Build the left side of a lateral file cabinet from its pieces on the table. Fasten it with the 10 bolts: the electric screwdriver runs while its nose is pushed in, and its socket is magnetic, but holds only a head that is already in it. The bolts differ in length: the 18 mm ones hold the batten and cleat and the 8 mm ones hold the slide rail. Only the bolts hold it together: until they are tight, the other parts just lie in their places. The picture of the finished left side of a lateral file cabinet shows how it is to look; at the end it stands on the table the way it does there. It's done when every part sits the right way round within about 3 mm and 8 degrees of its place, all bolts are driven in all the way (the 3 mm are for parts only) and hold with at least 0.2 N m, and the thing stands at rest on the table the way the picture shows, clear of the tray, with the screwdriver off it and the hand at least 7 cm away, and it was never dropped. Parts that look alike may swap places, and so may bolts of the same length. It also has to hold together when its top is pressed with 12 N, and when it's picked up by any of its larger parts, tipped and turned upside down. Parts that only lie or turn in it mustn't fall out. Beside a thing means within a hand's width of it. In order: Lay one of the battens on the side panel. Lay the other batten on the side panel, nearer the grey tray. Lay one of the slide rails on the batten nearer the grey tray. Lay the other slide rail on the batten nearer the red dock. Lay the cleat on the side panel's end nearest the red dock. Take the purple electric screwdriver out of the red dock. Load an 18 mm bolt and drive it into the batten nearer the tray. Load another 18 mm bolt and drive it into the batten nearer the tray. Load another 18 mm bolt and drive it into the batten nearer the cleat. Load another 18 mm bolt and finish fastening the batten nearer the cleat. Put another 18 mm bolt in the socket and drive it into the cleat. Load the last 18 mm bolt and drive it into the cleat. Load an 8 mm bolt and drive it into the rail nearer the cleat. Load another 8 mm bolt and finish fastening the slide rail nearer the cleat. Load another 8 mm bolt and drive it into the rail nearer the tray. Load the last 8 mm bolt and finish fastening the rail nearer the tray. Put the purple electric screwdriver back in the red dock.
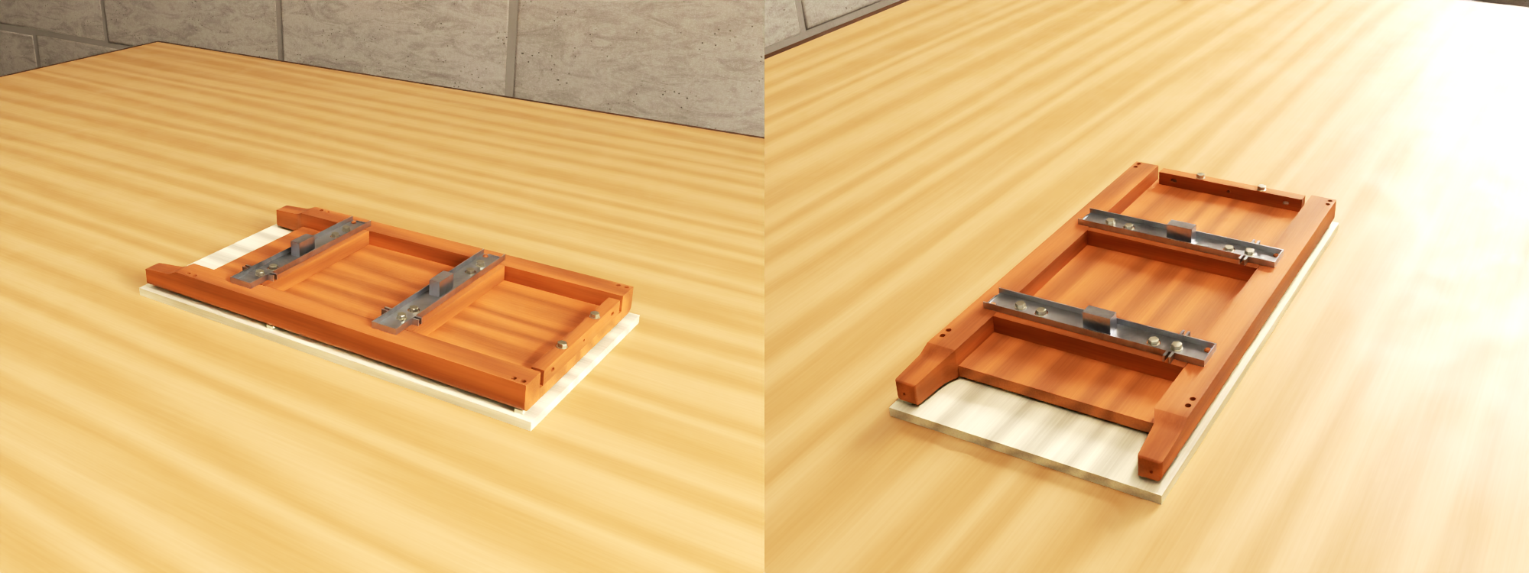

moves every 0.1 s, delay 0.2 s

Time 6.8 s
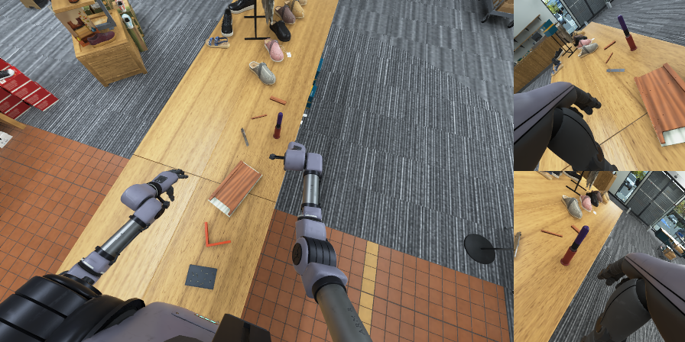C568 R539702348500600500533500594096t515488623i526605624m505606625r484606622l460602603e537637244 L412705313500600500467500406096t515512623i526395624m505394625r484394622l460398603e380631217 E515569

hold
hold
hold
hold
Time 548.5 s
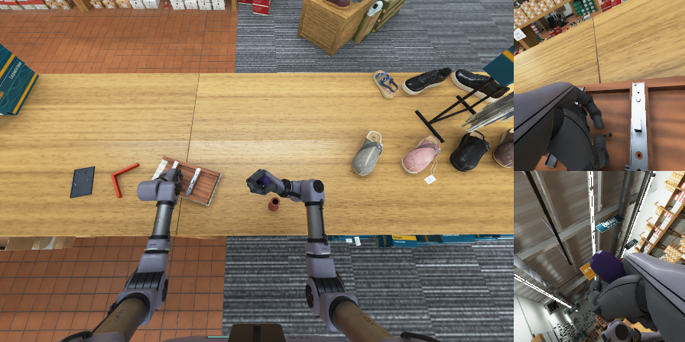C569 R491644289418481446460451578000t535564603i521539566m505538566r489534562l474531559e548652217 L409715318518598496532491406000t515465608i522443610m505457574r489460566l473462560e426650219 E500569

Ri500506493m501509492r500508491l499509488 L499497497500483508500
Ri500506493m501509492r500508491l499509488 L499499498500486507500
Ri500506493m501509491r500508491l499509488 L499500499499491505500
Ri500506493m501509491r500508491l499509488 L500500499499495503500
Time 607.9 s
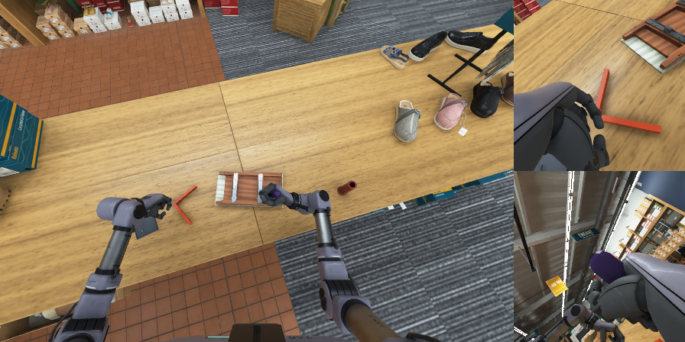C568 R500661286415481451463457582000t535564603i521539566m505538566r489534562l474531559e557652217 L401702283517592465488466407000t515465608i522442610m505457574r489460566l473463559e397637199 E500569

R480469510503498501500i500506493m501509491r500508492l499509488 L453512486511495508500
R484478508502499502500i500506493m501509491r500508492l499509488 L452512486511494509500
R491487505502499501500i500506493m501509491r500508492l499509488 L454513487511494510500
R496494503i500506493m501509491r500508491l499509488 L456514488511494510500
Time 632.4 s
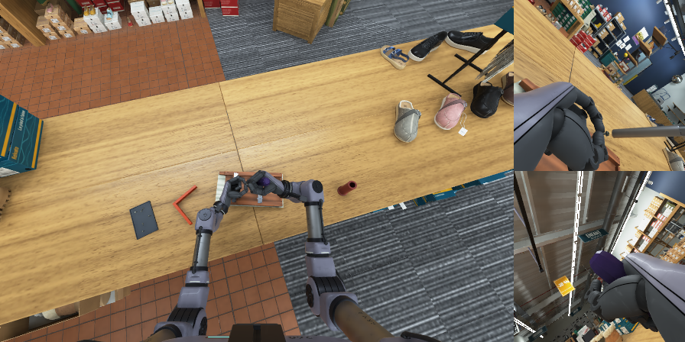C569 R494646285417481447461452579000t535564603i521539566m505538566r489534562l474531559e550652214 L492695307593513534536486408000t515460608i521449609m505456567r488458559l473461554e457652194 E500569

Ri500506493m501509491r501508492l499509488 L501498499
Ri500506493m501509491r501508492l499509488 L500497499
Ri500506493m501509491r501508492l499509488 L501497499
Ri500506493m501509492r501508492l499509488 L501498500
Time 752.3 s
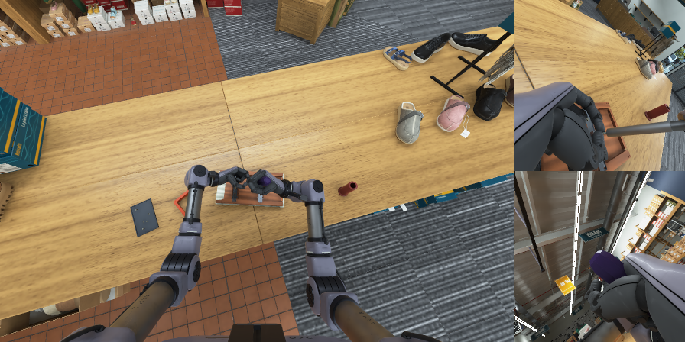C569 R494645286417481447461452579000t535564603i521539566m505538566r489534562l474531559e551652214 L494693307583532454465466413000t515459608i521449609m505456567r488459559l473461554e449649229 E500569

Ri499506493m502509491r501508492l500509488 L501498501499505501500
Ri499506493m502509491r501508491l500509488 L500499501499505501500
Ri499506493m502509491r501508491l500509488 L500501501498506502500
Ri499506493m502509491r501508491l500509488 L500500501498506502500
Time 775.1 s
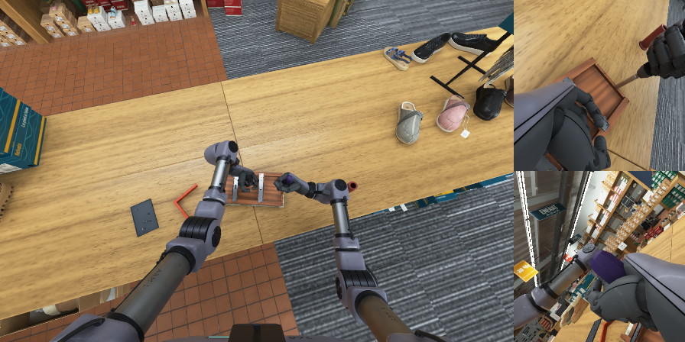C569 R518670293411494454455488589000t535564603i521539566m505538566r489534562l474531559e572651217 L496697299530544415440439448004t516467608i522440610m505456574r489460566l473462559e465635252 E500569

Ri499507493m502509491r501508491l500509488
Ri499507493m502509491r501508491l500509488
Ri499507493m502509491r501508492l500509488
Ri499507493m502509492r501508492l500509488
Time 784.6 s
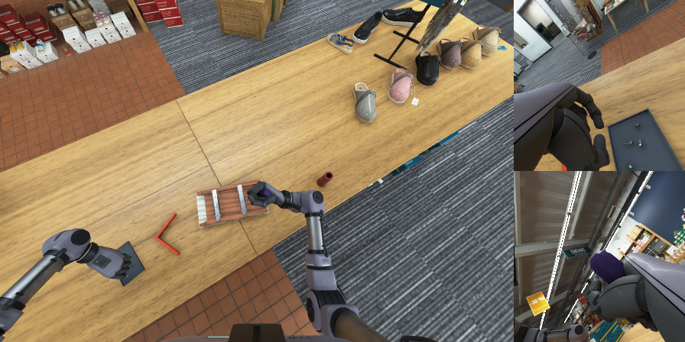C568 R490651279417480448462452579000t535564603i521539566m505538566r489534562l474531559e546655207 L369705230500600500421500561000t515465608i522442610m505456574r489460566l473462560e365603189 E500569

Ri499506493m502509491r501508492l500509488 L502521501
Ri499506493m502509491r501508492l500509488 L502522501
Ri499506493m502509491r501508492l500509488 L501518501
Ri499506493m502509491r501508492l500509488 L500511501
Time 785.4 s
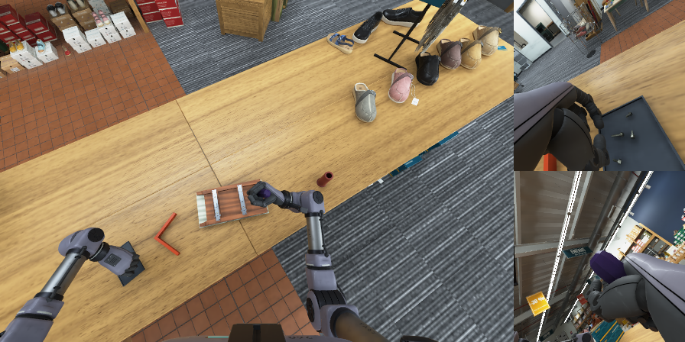C568 R490651279417480448462452579000t535564603i521539566m505538566r489534562l474531559e546655207 L370717230501600500421500561000t515465608i522442610m505456574r489460566l473462560e375621188 E500569

Ri499506493m502509491r501508492l500509488
Ri499506493m502509491r501508492l500509488
Ri499506493m502509492r501508492l500509488
Ri499506493m502509492r501508492l500509488
Ri499506493m502509492r501508492l500509488
Ri499506493m502509491r501508492l500509488
Ri499506493m502509491r501508492l500509488
Ri499506493m502509491r501508492l500509488
Ri499506493m502509491r501508492l500509488
Ri499506493m502509492r501508492l500509488
Ri499506493m502509492r501508492l500509488
Ri499506493m502509492r501508492l500509488
Ri499506493m502509491r501508492l500509488
Ri499506493m502509491r501508492l500509488
Ri499506493m502509491r501508492l500509488
Ri499506493m502509492r501508492l500509488
Ri499506493m502509492r501508492l500509488
Ri499506493m502509492r501508492l500509488
Ri499506493m502509491r501508492l500509488
Ri499506493m502509491r501508492l500509488
Ri499506493m502509491r501508492l500509488
Ri499506493m502509491r501508492l500509488
Ri499506493m502509492r501508492l500509488
Ri499506493m502509492r501508492l500509488
Ri499506493m502509492r501508492l500509488
Ri499506493m502509491r501508492l500509488
Ri499506493m502509491r501508492l500509488
Ri499506493m502509491r501508492l500509488
Ri499506493m502509492r501508492l500509488
Ri499506493m502509492r501508492l500509488
Ri499506493m502509492r501508492l500509488
Ri499506493m502509491r501508492l500509488
Ri499506493m502509491r501508492l500509488
Ri499506493m502509491r501508492l500509488
Ri499506493m502509491r501508492l500509488
Ri499506493m502509492r501508492l500509488
Ri499507493m502509492r501508492l500510488
Ri499507493m502509492r501508492l500510488
Ri499506493m502509491r501508492l500510488 L500502500
Ri499506493m502509491r501508492l500509488 L498510497
Ri499506493m502509491r501508492l500510488 L497517495
Ri499506493m502509491r501508492l500510488 L498517495
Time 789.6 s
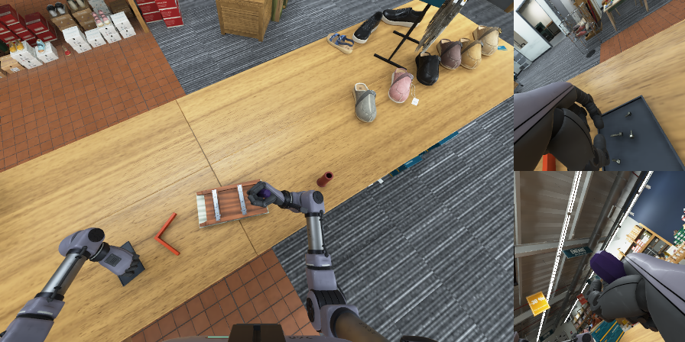C568 R490651279417480448462452579000t535564603i521539566m505538566r489534562l474531559e546655207 L370717230500600500421500561000t515465608i522442610m505456574r489460566l473462560e376621188 E500569

Ri499506493m502509492r501508492l500510488 L499513497
Ri499506493m502509492r501508492l500510488 L500507499
Ri499506493m502509492r501508492l500510489 L500504500
Ri499506493m502509491r501508492l500510489
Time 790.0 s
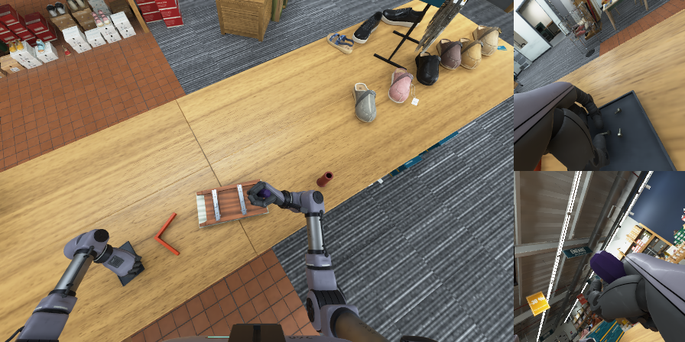C569 R492649278417480448462452579000t535564603i521539566m505538566r489534562l474531559e547653207 L370722229501600500422500562000t515465608i522442610m505456574r489460566l473462560e381625191 E500569

Ri499506493m502509491r501508492l500509488
Ri499506493m502509491r501508492l500509488 Lt500497501i500503501
Ri499506493m502509491r501508492l500509488 Lt500496501i500504501
Ri499506493m502509491r501508492l500509488 Li500504501
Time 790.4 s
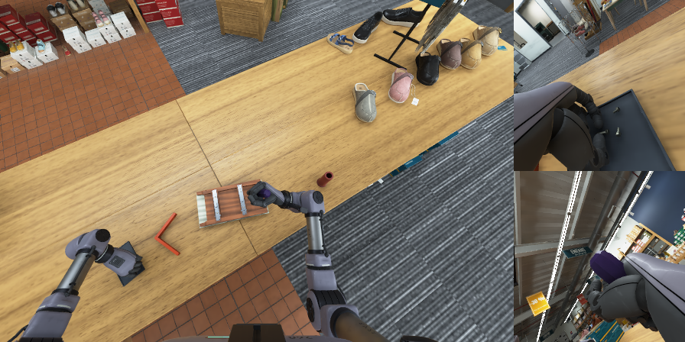C568 R490651279417480448462452579000t535564603i521539566m505538566r489534562l474531559e546655207 L369724228500600500421500562000t515464608i522442609m505456574r489460566l473462560e381627190 E500569

Ri499506493m502509491r501508492l500509488 L501503500500500500500t500497501i500504501
Ri499506493m502509491r501508492l500509488 L501502500t500498501i500504501
Ri499506493m502509491r501508492l500509488 Lt500502500i500499500
Ri499506493m502509491r501508492l500509488 L501501500t501499499i500501499m500500499r500500499l500500499
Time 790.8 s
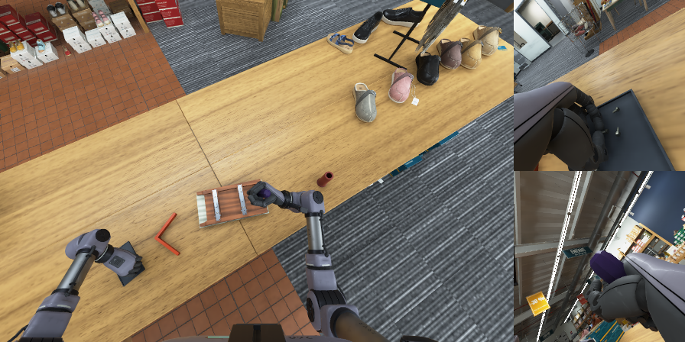C568 R490651279417480448462452579000t535564603i521539566m505538566r489534562l474531559e546655207 L368724228500600500421500562000t515460608i521447609m505456574r489460566l473462560e381628190 E500569

Ri499506493m502509491r501508492l500509488 L501500501500500500500t501498498i500502498m500500497r500500497l500500497
Ri499506493m502509491r501508492l500509488 L500496501
Ri499506493m502509491r501508492l500509488 L500491501t501497499i500504498m500500497r500500497
Ri499506493m502509491r501508492l500509488 L500491500t500498499i500503498m500500497r500500497l500500498
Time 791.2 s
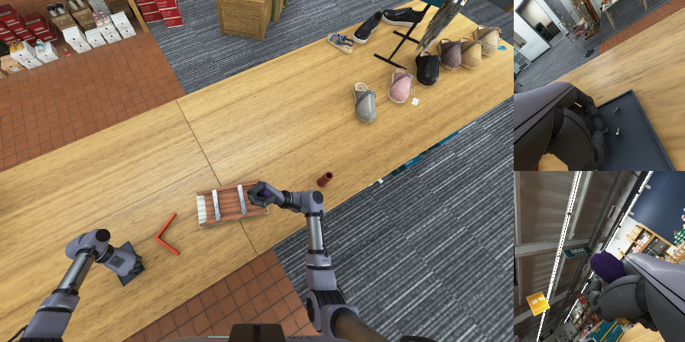C569 R492649278417480448462452579000t535564603i521539566m505538566r489534562l474531559e547653207 L370723229500600500422500562000t516460607i521448609m505456573r489460565l473462559e382626191 E500569

Ri499506493m502509491r501508492l500509488 Lm500500497l500500498
Ri499506493m502509491r501508492l500509488 Lt500497499m500500497r500499498
Ri499506493m502509491r501508491l500509488 L500500500i500503499r500499498l500499499
Ri499506493m502509491r501508491l500509488 Ll500499499
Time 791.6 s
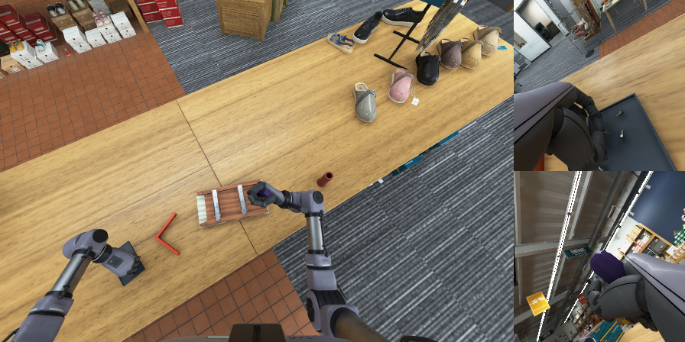C569 R492649278417480448462452579000t535564603i521539566m505538566r489534562l474531559e547654207 L370720229500600500422500562000t516460607i521448609m505456569r489460561l473462556e380623190 E500569

Ri499506493m502509491r501508491l500509488
Ri499506493m502509491r501508492l500509488 Li500503498
Ri499506493m502509491r501508492l500509488
Ri499506493m502509491r501508492l500509487
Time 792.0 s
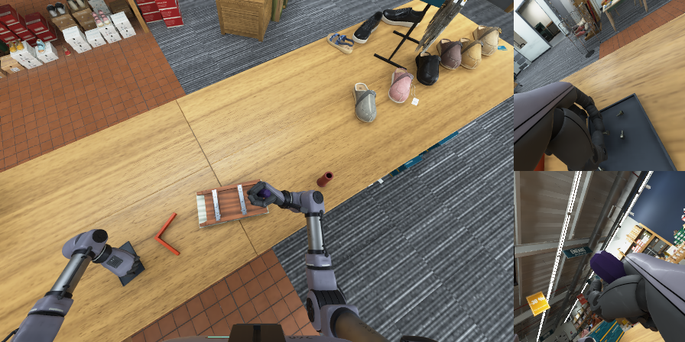C569 R490651279417480448462452579000t535564603i521539566m505538566r489534562l474531559e546655207 L369721228500600500421500562000t515460607i521449609m505456567r488459559l473461554e378625189 E500569

Ri499506493m502509491r501508492l500509487 Lt501497499
Ri499506493m502509491r501508492l500509488
Ri499506493m502509491r501508492l500509488
Ri499506493m502509492r501508492l500509488
Ri499506493m502509492r501508492l500509488
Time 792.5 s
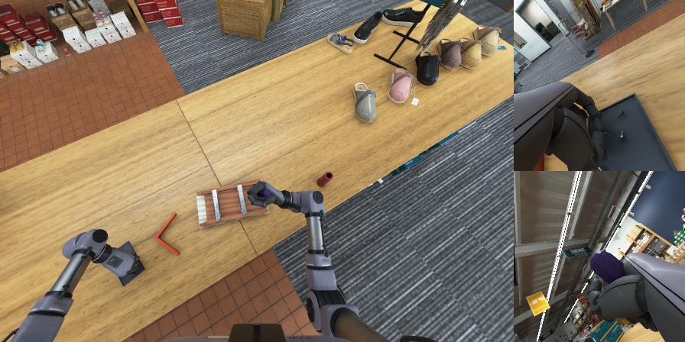C569 R490651279417480448462452579000t535564603i521539566m505538566r489534562l474531559e546655207 L369721228500600500421500562000t515459608i521448609m505456567r488459559l473461554e378625189 E500569

Ri499506493m502509492r501508492l500509488
Ri499506493m502509491r501508492l500509488
Ri499506493m502509491r501508492l500509488 L502498502
Ri499506493m502509491r501508492l500509488 L509492506499498501500
Ri499506493m502509491r501508492l500509488 L517486512498494502500
Ri499506493m502509491r501508492l500509488 L528485519494485505500
Ri499506493m502509492r501508492l500509488 L537486525489475508500
Ri499506493m502509492r501508492l500509488 L542488529487470508500
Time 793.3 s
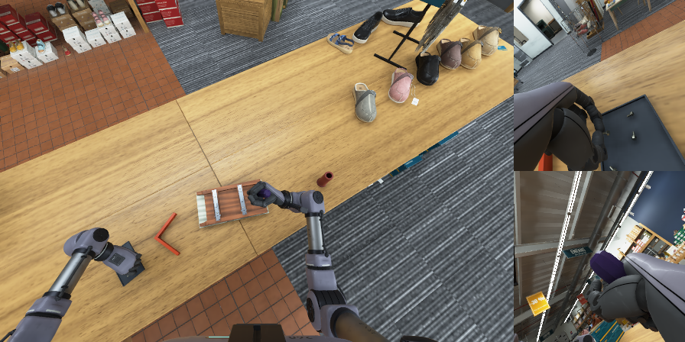C569 R490651279417480448462452579000t535564603i521539566m505538566r489534562l474531559e546655207 L372718231498600498419500558000t515459608i521448609m505456567r488459559l473461554e377623188 E500569

Ri499507493m502509492r501508492l500509488 L542489529486470506500
Ri499506493m502509491r501508492l500509488 L541491529484469504500
Ri499506493m502509491r501508492l500509488 L539493528484470503500
Ri499506493m502509491r501508492l500509488 L538494529484470502500
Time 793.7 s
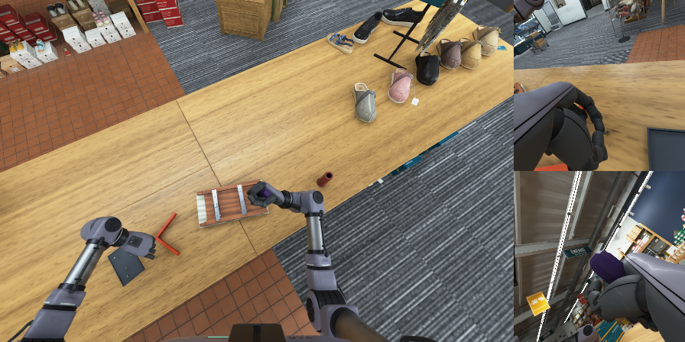C568 R490651279417480448462452579000t535564603i521539566m505538566r489534562l474531559e546655207 L389712242492597478403497522000t515459608i521448609m505456567r488459559l473461554e382629191 E500569

Ri499506493m502509491r501508492l500509488 L539494529484469500500i500504498
Ri499506493m502509491r501508492l500509488 L538495528485470498500
Ri499506493m502509492r501508492l500509488 L538495528485470496500
Ri499507493m502509492r501508492l500509488 L539495528485470494500
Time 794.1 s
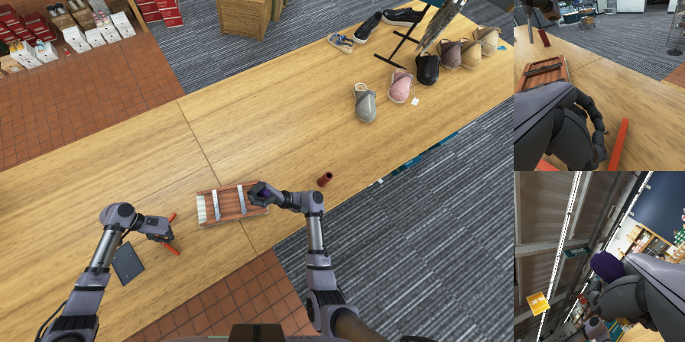C568 R490651279417480448462452579000t535564603i521539566m505538566r489534562l474531559e546655207 L407709253505589454403494478000t515459608i521449609m505456567r488459559l473461554e391638199 E500569

Ri499507493m502509492r501508492l500509488 L539495528486470493500
Ri499506493m502509491r501508492l500509488 L539495527487470491500
Ri499506493m502509491r501508492l500509488 L540495526488469490500
Ri499506493m502509491r501508492l500509488 L539496525489469488500
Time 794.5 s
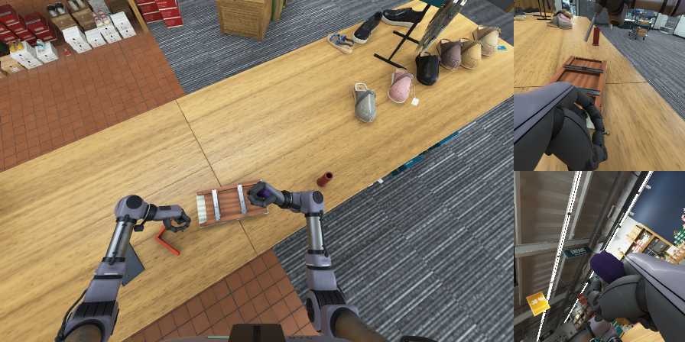C568 R490651279417480448462452579000t535564603i521539566m505538566r489534562l474531559e546655207 L425706265535575444421491440000t515460608i521449609m505456567r488459559l473461554e399643204 E500569

Ri499506493m502509491r501508492l500509488 L540496524490469487500
Ri499506493m502509491r501508492l500509488 L541496523492469486500
Ri499506493m502509492r501508492l500509488 L542496523494469485500
Ri499506493m502509492r501508492l500509488 L542497522496469485500
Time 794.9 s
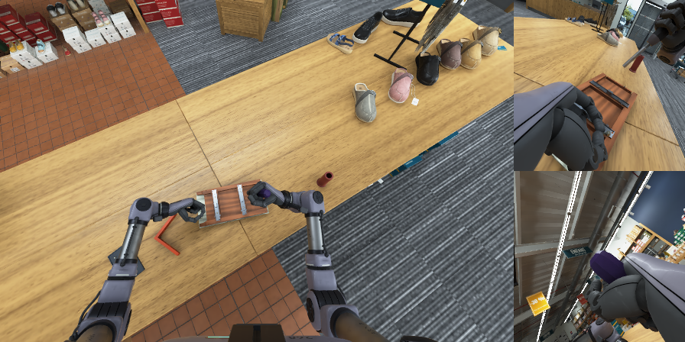C568 R490651279417480448462452579000t535564603i521539566m505538566r489534562l474531559e546655207 L443703277569557455453489412000t515460608i521449609m505456567r488459559l473461554e405647202 E500569

Ri499506493m502509492r501508492l500509488 L543498522497469485500
Ri499506493m502509491r501508492l500509488 L545498521499469484500
Ri499506493m502509491r501508492l500509488 L546498520501470485500
Ri499506493m502509491r501508492l500509488 L546498518502471486500
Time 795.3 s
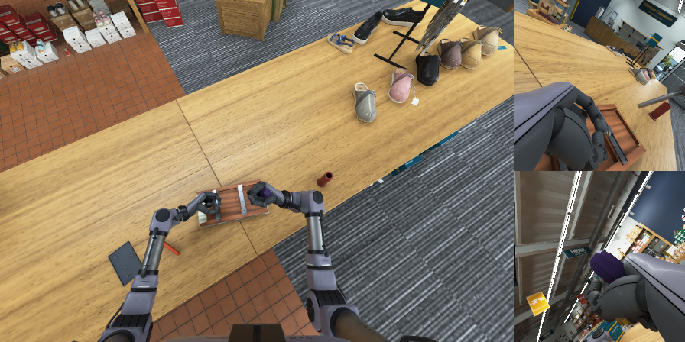C568 R490651279417480448462452579000t535564603i521539566m505538566r489534562l474531559e546655207 L463701288593535489494487401000t515460608i521449609m505456567r488459559l473461554e420652193 E500569

Ri499506493m502509491r501508492l500509488 L542498516503475488500
Ri499506493m502509491r501508492l500509488 L533500513502485494500
Ri499506493m502509492r501508492l500509488 L523501510501495498500
Ri499506493m502509492r501508492l500509488 L512501506
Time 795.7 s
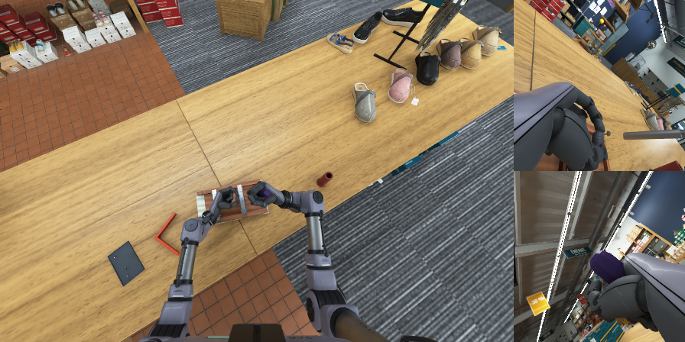C569 R492649278417480448462452579000t535564603i521539566m505538566r489534562l474531559e547653207 L484698298595514528530486406000t515460608i521449609m505456567r488459559l473461554e445652188 E500569

Ri499506493m502509492r501508492l500509488 L504501501
Ri499506493m502509491r501508492l500509488
Ri499506493m502509491r501508492l500509488
Ri499506493m502509491r501508492l500509488
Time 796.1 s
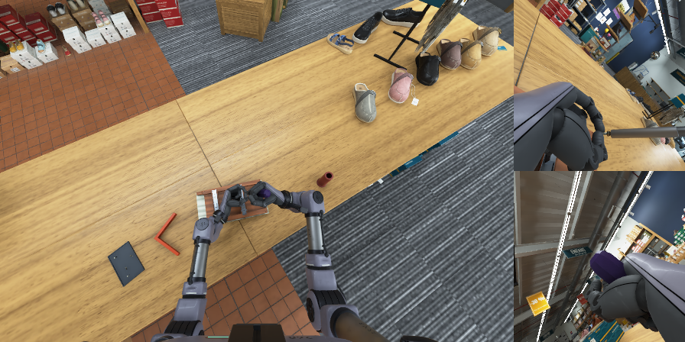C568 R490651279417480448462452579000t535564603i521539566m505538566r489534562l474531559e546655207 L489699301594512533535486407000t515460608i521449609m505456567r488459559l473461554e451654190 E500569

Ri499506493m502509491r501508492l500509488
Ri499506493m502509492r501508492l500509488 Lt502497499
Ri499507493m502509492r501508492l500509488
Ri499507493m502509492r501508492l500509488
Ri499506493m502509491r501508492l500509488
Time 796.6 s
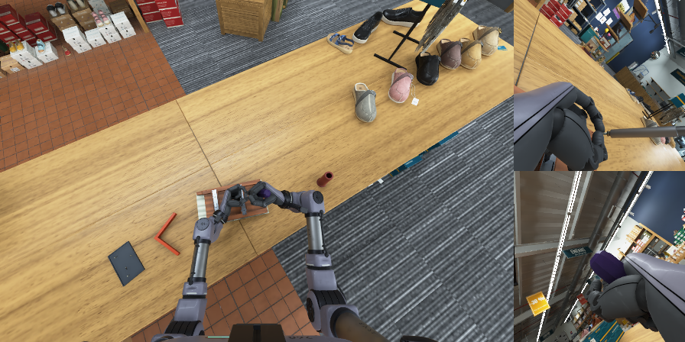C569 R490651279417480448462452579000t535564603i521539566m505538566r489534562l474531559e546655207 L489699301594512533535486407000t515460608i521449609m505456567r488459559l473461554e451654190 E500569

Ri499506493m502509491r501508492l500509488
Ri499506493m502509491r501508492l500509488
Ri499506493m502509491r501508492l500509488
Ri499506493m502509491r501508492l500509488
Ri499506493m502509491r501508492l500509488
Ri499506493m502509492r501508492l500509488
Ri499506493m502509492r501508492l500509488
Ri499506493m502509492r501508492l500509488
Ri499506493m502509491r501508492l500509488
Ri499506493m502509491r501508492l500509488
Ri499506493m502509491r501508492l500509488
Ri499506493m502509491r501508492l500509488
Ri499506493m502509492r501508492l500509488
Ri499506493m502509492r501508492l500509488
Ri499506493m502509492r501508492l500509488
Ri499506493m502509491r501508492l500509488
Ri499506493m502509491r501508492l500509488
Ri499506493m502509491r501508492l500510488
Ri499506493m502509491r501508492l500510488
Ri499506493m502509491r501508492l500510488
Ri499506493m502509491r501508492l500509488
Ri499506493m502509492r501508492l500510488
Ri499507493m502509492r501508492l500510488
Ri499507493m502509492r501508492l500510488
Ri499506493m502509491r501508492l500510488
Ri499506493m502509491r501508492l500510488
Ri499506493m502509491r501508491l500510488
Ri499506493m502509491r501508492l500510488 L500501501
Ri499506493m502509491r501508492l500510489 L501502501499500500500
Ri499506493m502509492r501508492l500510489 L501503502498499500500
Ri499506493m502509492r501508492l500509488 L501504502497499500500
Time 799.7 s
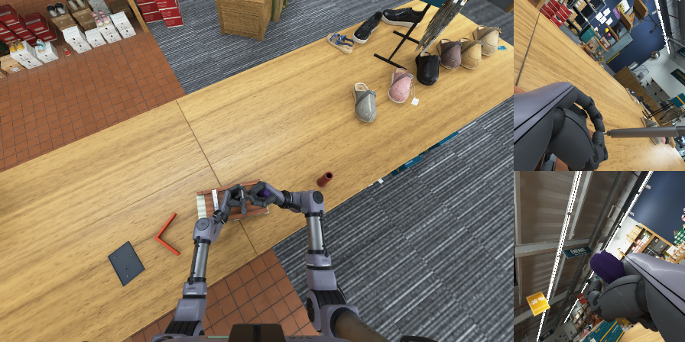C569 R490651279417480448462452579000t535564603i521539566m505538566r489534562l474531559e546655207 L489699301594512533535486407000t515459608i521449609m505456567r488459559l473461554e451654190 E500569

Ri499506493m502509491r501508491l500509488 L501503501
Ri499506493m502509491r501508491l500509488 L501500500
Ri499506493m502509491r501508491l500509488 L501498500
Ri499506493m502509491r501508492l500509488
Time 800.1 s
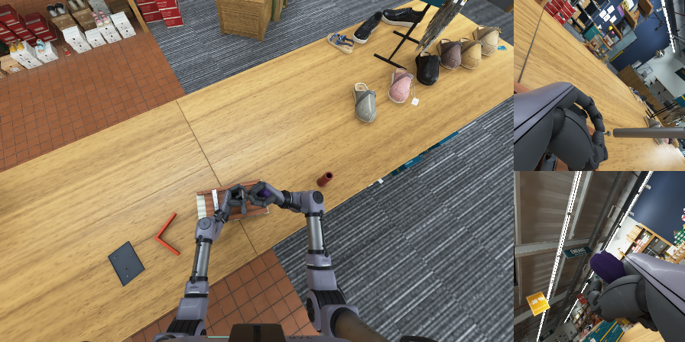C569 R490651279417480448462452579000t535564603i521539566m505538566r489534562l474531559e546655207 L489701301593513534536483408000t515459608i521449609m505456567r488459559l473461554e452654190 E500569

Ri499506493m502509491r501508492l500509488
Ri499506493m502509491r501508492l500509488
Ri499506493m502509491r501508492l500509488
Ri499506493m502509491r501508492l500509488
Ri499506493m502509491r501508492l500509488
Ri499506493m502509491r501508491l500509488 Lt501497499
Ri499506493m502509491r501508491l500509488 L500499500
Ri499506493m502509491r501508491l500509488 L500498500
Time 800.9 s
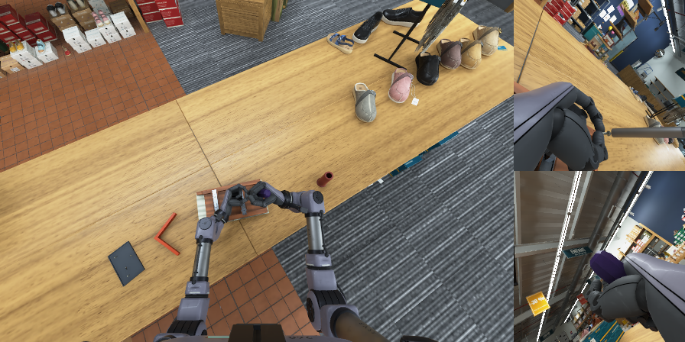C568 R490651279417480448462452579000t535564603i521539566m505538566r489534562l474531559e546655207 L489700301593513534536483408000t515459608i521449609m505456567r488459559l473461554e453653190 E500569

Ri499506493m502509491r501508492l500509488 L501498500
Ri499506493m502509491r501508492l500509488 L501498499
Ri499506493m502509491r501508492l500509488 L501498499
Ri499506493m502509491r501508492l500509488
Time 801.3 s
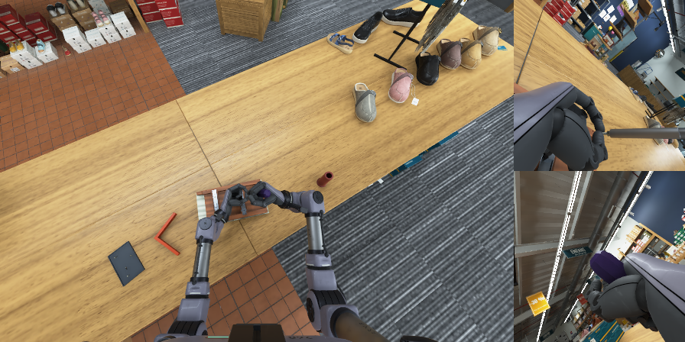C569 R490651279417480448462452579000t535564603i521539566m505538566r489534562l474531559e546655207 L489700301593513534536483408000t515459608i521449609m505456567r488459559l473461554e453653190 E500569

Ri499506493m502509491r501508492l500509488 L500500500499502500500
Ri499506493m502509491r501508492l500509488 L499501501498505501500
Ri499506493m502509491r501508492l500509488 L499500501498506502500
Ri499506493m502509491r501508491l500509488 L500498501498506502500
